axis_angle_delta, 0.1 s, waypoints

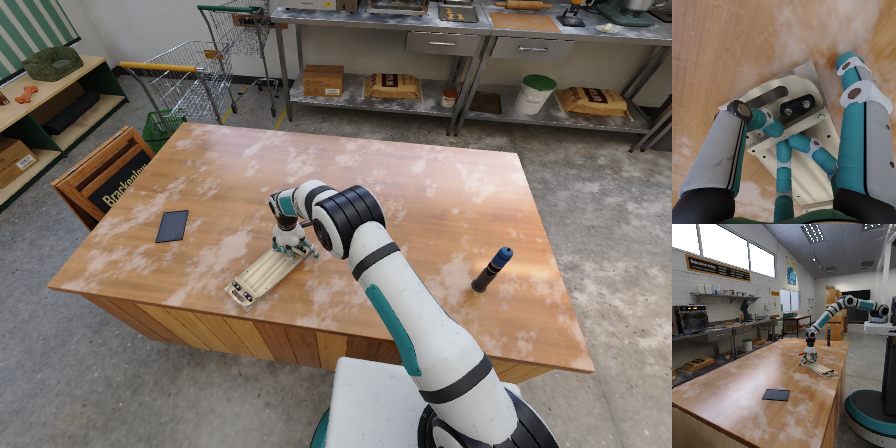R 568 444 21, 2 5 -100, -92 39 0, 11, tips 0 -14 132, 90 -29 145, 8 10 132, -8 10 133, -92 -30 144. Base. Camera 18 201 900, 61 9 -78, 15 -99 0

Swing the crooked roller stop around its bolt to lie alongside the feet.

position: 0.7 -0.4 0.0; rotation: 0.02 -0.02 -1.00 9.1; gripper: 0.0; thumb: 0.0 0.3 -0.3; index: 0.0 0.0 0.0; middle: -0.1 -0.4 -0.3; ring: 0.0 -0.3 -0.2; little: 0.0 0.0 0.0
base: 0.0 0.0 0.0
